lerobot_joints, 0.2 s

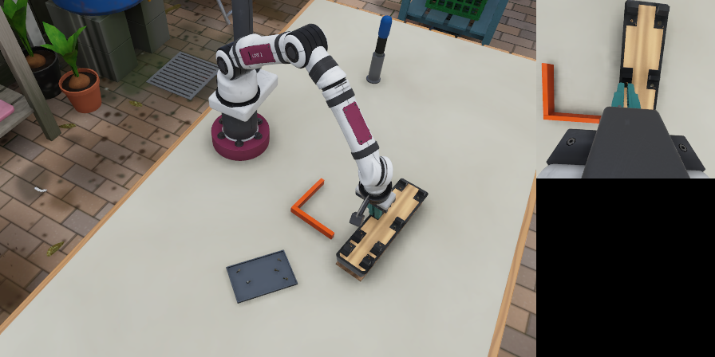R joints 22 49 83 6 63 -133, 452 -102 830, 6 32 -94, 98 -19 0, 5. Camera 539 -804 1764, -31 55 -78, 87 49 1
{"j1.pos": 22.5, "j2.pos": 48.8, "j3.pos": 83.5, "j4.pos": 6.2, "j5.pos": 63.4, "j6.pos": -133.5, "grip.pos": 7}

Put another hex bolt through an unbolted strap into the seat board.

{"j1.pos": 22.2, "j2.pos": 49.4, "j3.pos": 82.9, "j4.pos": 6.3, "j5.pos": 63.2, "j6.pos": -133.3, "grip.pos": 7}
